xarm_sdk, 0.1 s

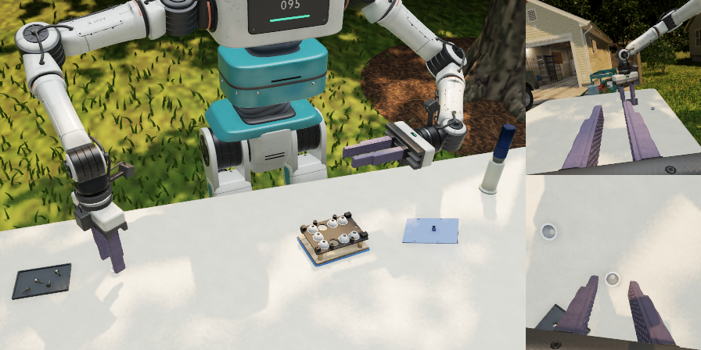R 374 -503 43, 0 0 -100, 91 41 0, 44. L 430 37 220, 0 -100 1, -100 0 0, 30. Base. Camera 1190 -456 831, -75 28 -60, 35 94 0
right.set_servo_cartesian([374.3, -503.0, 42.6, 180.0, -0.3, 114.3])
right.set_gripper_position(292)
left.set_servo_cartesian([429.7, 37.4, 220.0, 18.2, -89.6, 71.9])
left.set_gripper_position(196)
base.move(0.0, 0.0, 0.0)

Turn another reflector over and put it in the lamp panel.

right.set_servo_cartesian([374.4, -503.4, 34.2, 179.9, 0.0, 114.5])
left.set_servo_cartesian([429.7, 37.5, 220.0, 17.0, -89.5, 73.2])
